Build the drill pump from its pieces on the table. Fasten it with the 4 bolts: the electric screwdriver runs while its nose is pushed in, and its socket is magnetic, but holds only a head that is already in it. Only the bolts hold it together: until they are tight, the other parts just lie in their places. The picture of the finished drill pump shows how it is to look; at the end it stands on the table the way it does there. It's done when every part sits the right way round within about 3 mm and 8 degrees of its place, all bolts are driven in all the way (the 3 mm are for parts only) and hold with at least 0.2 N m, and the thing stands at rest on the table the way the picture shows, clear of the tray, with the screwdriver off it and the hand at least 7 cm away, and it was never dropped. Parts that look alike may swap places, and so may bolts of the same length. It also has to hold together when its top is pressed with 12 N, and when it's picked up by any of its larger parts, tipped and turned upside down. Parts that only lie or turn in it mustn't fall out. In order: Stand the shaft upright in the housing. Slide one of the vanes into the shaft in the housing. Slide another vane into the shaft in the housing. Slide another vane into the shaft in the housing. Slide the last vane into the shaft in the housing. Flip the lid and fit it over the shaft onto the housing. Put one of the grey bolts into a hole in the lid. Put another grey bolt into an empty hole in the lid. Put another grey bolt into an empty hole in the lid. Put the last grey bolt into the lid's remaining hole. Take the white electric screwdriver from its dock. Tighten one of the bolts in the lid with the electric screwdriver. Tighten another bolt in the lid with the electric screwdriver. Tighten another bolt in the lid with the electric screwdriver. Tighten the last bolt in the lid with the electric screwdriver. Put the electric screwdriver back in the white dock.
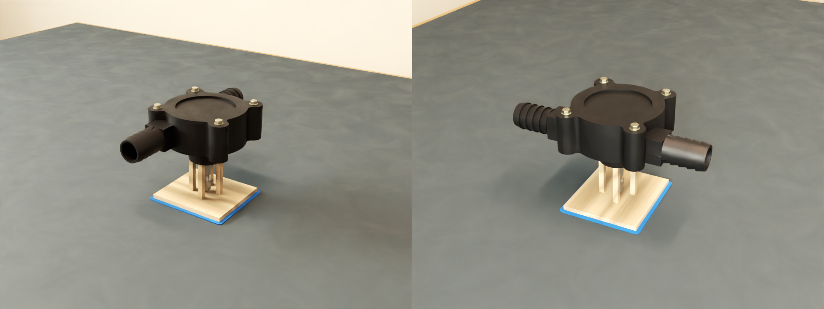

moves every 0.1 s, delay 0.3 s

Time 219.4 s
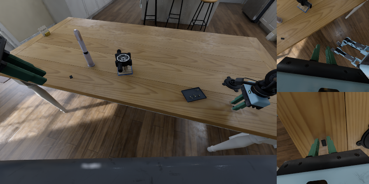C553 R623620316496600503527499596026e645550242 L437553299537590522552500415020e361537246 E499554

R500504500
R500503500500501500500
hold
R500500500500500500500
hold
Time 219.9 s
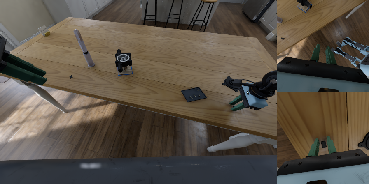C553 R623622316496600503528499596026e645551242 L437553299537590522552500415020e361537246 E499554

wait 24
R500500500500500500493
hold
R500500500500500500493
R500500500500500500493
R500500500500500500494
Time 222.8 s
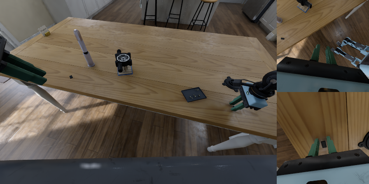C553 R623622316496600503528499596022e645551242 L437553299537590522552500415020e361537246 E499554

hold
R500500500500500500495
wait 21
R500497500
R500493500
R500488500
R500486499
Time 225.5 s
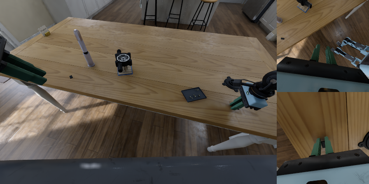C553 R623622316496600503528499596014e645550242 L437553299537590522552500415020e361537246 E499554

R500486500
R500489500
R500494500
hold
hold
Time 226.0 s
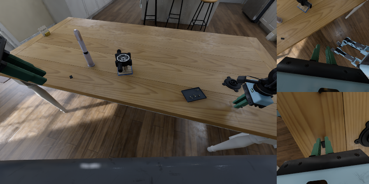C553 R623615316496600503528498596014e646549241 L437553299537590522552500415020e361537246 E499554

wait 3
B503500502
B512501507
B526502515
B539502523
B549503529
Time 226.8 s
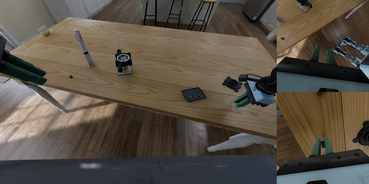C553 R623614317496600503527498596014e645549244 L436553300536590522553500415020e361537247 E499554

B556504533
B560505536
B560505537
B558504535
B553504531
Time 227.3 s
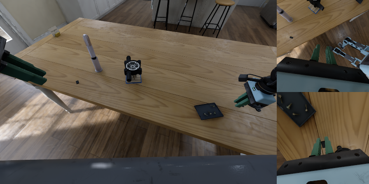C554 R621615319496600503528499596014e643549244 L435553304537590522552500414020e358537251 E499554

B545503527
B534502521
B521501513
hold
hold
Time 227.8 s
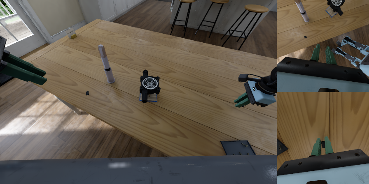C554 R621615321496600502527499596014e644549249 L435554304537590522553499415020e359538251 E499554

hold
hold
hold
hold
hold
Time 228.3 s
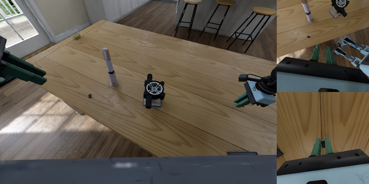C554 R623614314496600503530498595014e643549240 L436553302537590521550500414020e359537251 E499554

hold
hold
hold
hold
hold
hold
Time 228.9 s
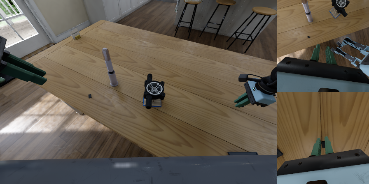C554 R623614315496600503530499595014e643549240 L436553303537590521550500414020e359537251 E499554

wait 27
R497498500500499501500
R492495501501498503500
R484490502502496507500
R476484504503493510500
R468478505503491514500
R461474505503489517500
R457471505502488519500
R456471505501488519500
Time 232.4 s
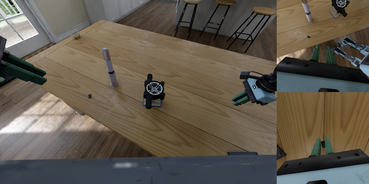C554 R614609316484599505522498598014e643548240 L436553303537590521550500414020e359537251 E499554

R456471504501488519500
R456470503500488520500
R456470503499488520500
R455472503498488519500e490507524
R453478503497487519500
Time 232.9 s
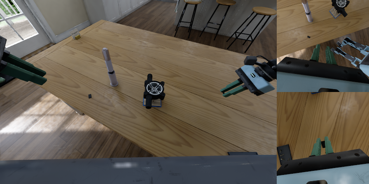C554 R593595318453588502502499600014e642549244 L436553303537590521550500414020e359537251 E499554

R452484503496487520500
R452492503494487521500
R453498503493486522500
R453502502492486521500
R452503503491486521500
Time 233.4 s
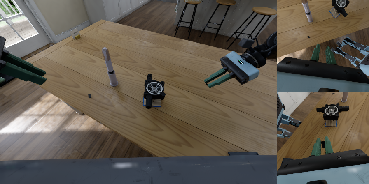C554 R565582316424562480475500597014e633559257 L436554297537590522551500414020e360539245 E499554

R453504503490486520500e458525532
R454504503489486519500
R459505502489488517500
R465507501490489514500
R475506501493492510500
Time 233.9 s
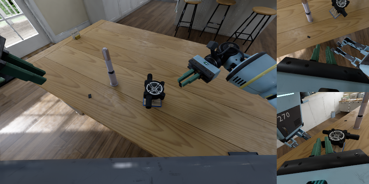C554 R541584317416527453452501588014e617571272 L436554297537590522551500414020e360539245 E499554

R483506501495495507500
R491506500
R496505499499499501500
R499503500
hold
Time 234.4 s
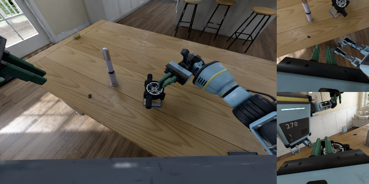C554 R523586323423497437437501577014e594580287 L436553303537590521550500414020e359537251 E499554

hold
hold
hold
hold
hold
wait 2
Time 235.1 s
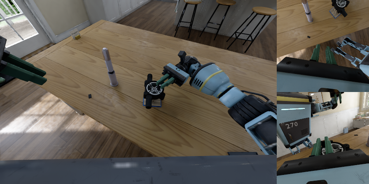C554 R523587323423496436436501577014e593580287 L436553303537590521550500414020e359537251 E499554

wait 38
R500501500
R499502501
R499503502
R499503503
R500504503
R499504502
R499505501
R500505500501499500500
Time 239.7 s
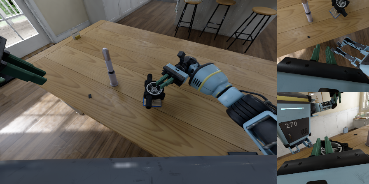C554 R523588324423496436436501577014e592580288 L436553303537590521550500414020e359537251 E499554

R501504499
R501503498
R502503497
R503502497500501500500
R503501497
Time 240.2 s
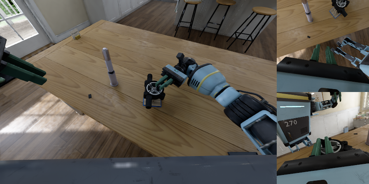C554 R523591324424497436436500576014e591580288 L436553303537590521550500414020e359537251 E499554

R503502497500501500500
R502503497
R502503497500501500500
R501503498500501500500
R501502498
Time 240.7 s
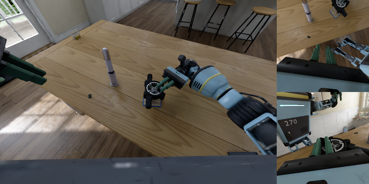C554 R524592323423497437437500577014e593581286 L436553303537590521550500414020e359537251 E499554

R500502499
R500502499
hold
hold
hold
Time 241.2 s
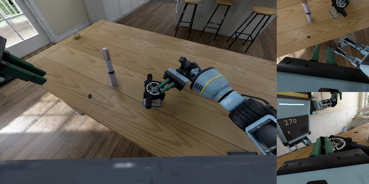C554 R524593322422497437437500578014e595582285 L436553303537590521550500414020e359537251 E499554

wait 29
R500500500500501500514
R500500500500501500506
hold
hold
hold
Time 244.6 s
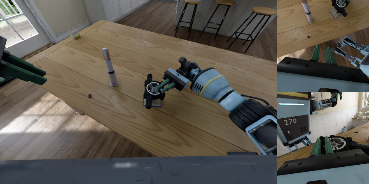C554 R524593321422497438438500578025e595583285 L436553303537590521550500414020e359537251 E499554

R501498500
R501496500
R500494500
R500493500
R500492500
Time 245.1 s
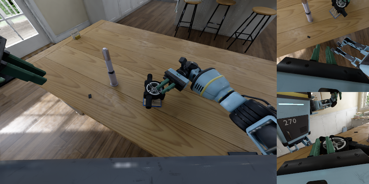C554 R525593321421497438438500579020e596582285 L436553303537590521550500414020e359537251 E499554

R500493500
R500494500
R500496500
hold
hold
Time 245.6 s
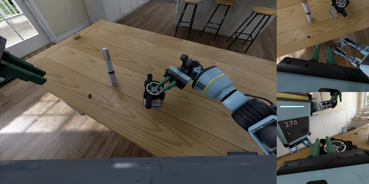C554 R525589321421497438438500579020e596582285 L436553303537590521550500414020e359537251 E499554

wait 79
L500501501500499500500
R503499501500501499500 L499506503500497501500
R506497502502503497500 L499512507499493502506
R510492501504507494500e525489492 L498520512498487503500
R514488498506512490500 L497528517497482504500
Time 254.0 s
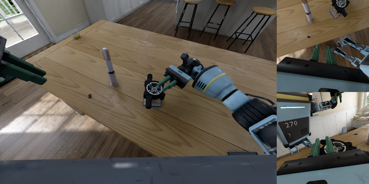C554 R525588321421497438438500579020e597581284 L436553303537590522551500414020e359537251 E499554

R517484493509517486500 L497534520496479504500
R519481490510520483500 L498537521495476504500
R520478489509522480500 L497539522494474504500
R522476489507524478500 L497541523494474504500
R523475489505524477500 L496541523494474504500
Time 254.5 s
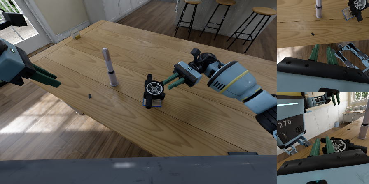C554 R532582320411519457457500590020e619572273 L435568311523594525575499434026e362541257 E499554

R524476488503524477500 L496539523493474503500e514511521
R526477487501524476500 L497540523493473502500
R527477487499523476500 L498540523493473502500
R527477487496523477500 L498541523493474501500
R527477486494523478500 L498540522494475500500
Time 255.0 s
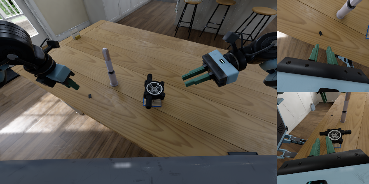C554 R543570314417555497496500600020e636554257 L433588323507598521596499473026e368547267 E499554

R524478486494521481500 L498536519495478499500
R519481487494517484500 L499530516496483499500
R513487490494512489500 L499523511497488499500
R508492494496507493500 L500516506498493499500
R504497497498503497500 L500509503
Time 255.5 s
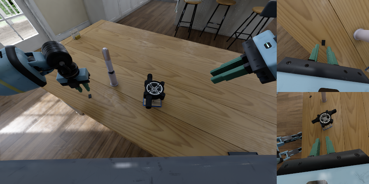C554 R558556305454586522541498591020e640539252 L432611335498600508597500524026e379558278 E499554

L500504501
hold
hold
hold
hold
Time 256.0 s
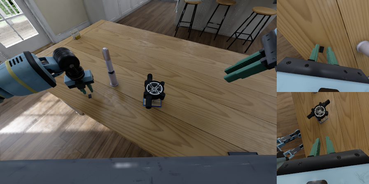C554 R561553303464591522550498587020e639538253 L432617338498600505594500533026e381560279 E499554

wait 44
L500501500
L499502500500499500500e500497500
L499503501
L499503501
L500506500
L500505500
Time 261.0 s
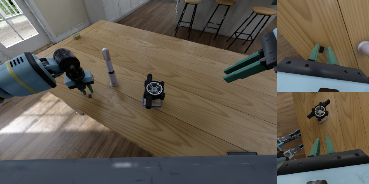C554 R561553303464591522550499587020e639538253 L432618338498600505594500533026e381560279 E499554

L500505500500499500500
L499504501
L499504501
L500504500
L500504500
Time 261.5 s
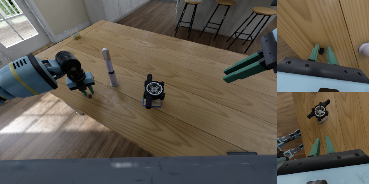C554 R561553303464591522550499587020e639538253 L432621338498600505594500534026e381561279 E499554

L500503500
hold
L500500500
hold
hold
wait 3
